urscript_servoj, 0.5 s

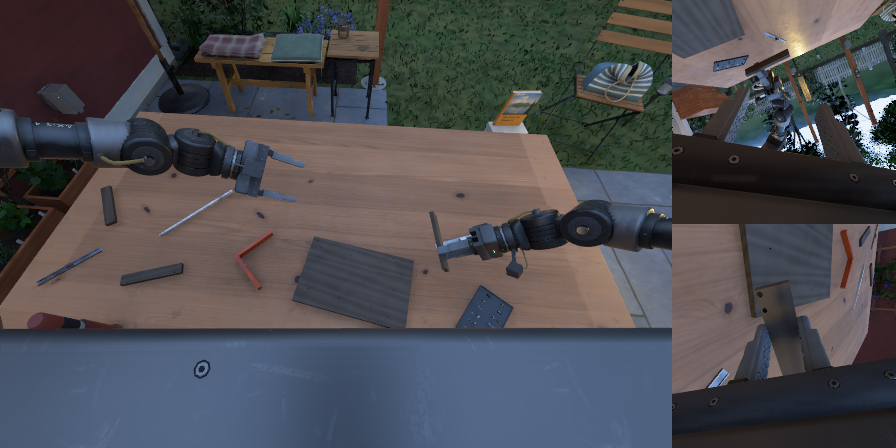R joints 65 67 -110 104 -21 28 124, 385 -283 112, 0 81 -59, -1 59 81, 29. L joints 90 44 -123 106 -1 22 29, 499 95 261, 0 -90 -44, 79 -27 56, 70. Torso joints 809. Base. Head 0 60. Camera 117 0 728, 50 0 -87, 0 -100 0
servoj([1.1423, 1.1700, -1.9204, 1.8113, -0.3668, 0.4846, 2.1558]) # right
rq_move(188) # right
servoj([1.5785, 0.7710, -2.1458, 1.8562, -0.0183, 0.3913, 0.5134]) # left
rq_move(93) # left
set_torso([0.809])
set_base([0.000, 0.000, 0.0000])
set_head([-0.0016, 1.0477])

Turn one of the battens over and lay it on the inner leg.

servoj([0.9650, 0.9926, -1.8287, 1.8195, -0.1219, 0.4882, 2.2641]) # right
rq_move(216) # right
servoj([1.2322, 0.6764, -2.1402, 1.6519, 0.3517, 0.5321, -0.1418]) # left
rq_move(107) # left
set_torso([0.811])
set_base([0.000, 0.000, -0.0001])
set_head([0.0005, 1.0464])
